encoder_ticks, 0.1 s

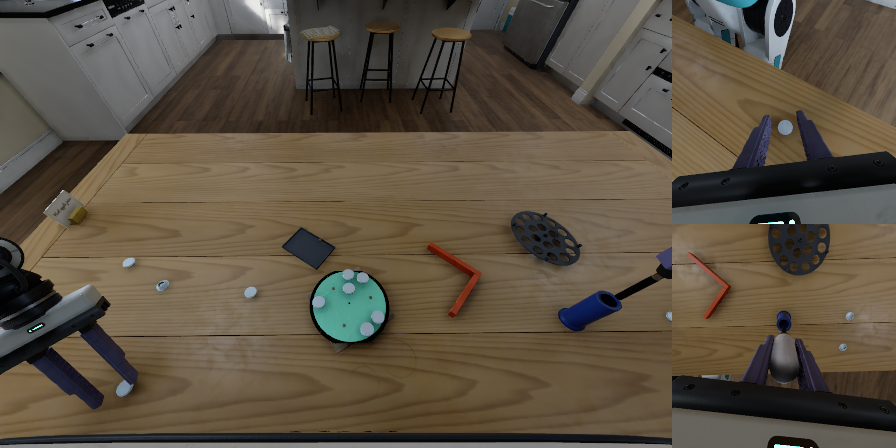R joints 123 93 -105 107 -86 108 25, 338 -497 237, 0 0 -100, -16 -99 0, 33. L joints 42 88 -71 108 -70 83 -128, 215 375 40, -44 -37 -82, -64 77 0, 42. Torso joints 341. Base. Head 0 50. Camera 147 0 546, 64 0 -77, 0 -100 0
3448,3101,851,3266,1067,3272,2329,33,2528,3054,1242,3272,1255,2989,594,42,341,0,0,2048,2048,2617

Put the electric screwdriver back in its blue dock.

3449,3101,852,3267,1068,3274,2331,0,2528,3054,1242,3272,1255,2988,593,42,341,0,0,2048,2047,2617
